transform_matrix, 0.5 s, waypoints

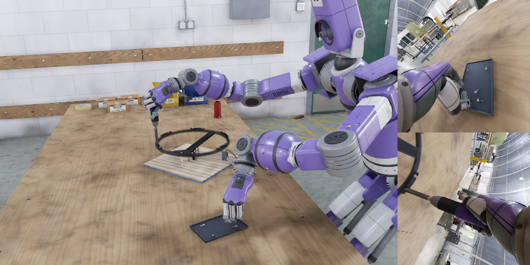R 800 -278 257, 86 -31 -40, 32 95 -5, 0, tips 66 96 79, 21 39 86, 5 32 74, -11 25 57. L 547 242 22, 0 1 -100, -56 -83 0, 4, tips 18 -33 106, 18 -60 108, 6 -44 74, -10 -41 66. Base. Camera 765 1236 646, -12 -94 -32, -99 14 -4
right matrix: -0.394 0.320 0.862 0.800 0.089 0.946 -0.310 -0.278 -0.915 -0.046 -0.401 0.257; gripper: 0.000; thumb: 0.066 0.096 0.079; index: 0.021 0.039 0.086; middle: 0.005 0.032 0.074; ring: -0.011 0.025 0.057
left matrix: 0.830 -0.558 -0.002 0.547 -0.558 -0.830 0.005 0.242 -0.005 -0.003 -1.000 0.022; gripper: 0.004; thumb: 0.018 -0.033 0.106; index: 0.018 -0.060 0.108; middle: 0.006 -0.044 0.074; ring: -0.010 -0.041 0.066
base: 0.000 0.000 0.000

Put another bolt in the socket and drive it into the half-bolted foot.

right matrix: -0.427 0.318 0.846 0.806 0.080 0.946 -0.315 -0.277 -0.901 -0.067 -0.429 0.250; thumb: 0.064 0.096 0.080; index: 0.021 0.039 0.079; middle: 0.006 0.034 0.066; ring: -0.011 0.029 0.052
left matrix: 0.830 -0.558 -0.003 0.547 -0.558 -0.830 0.006 0.242 -0.005 -0.003 -1.000 0.021; thumb: 0.018 -0.032 0.106; index: 0.018 -0.061 0.108; middle: 0.007 -0.043 0.074
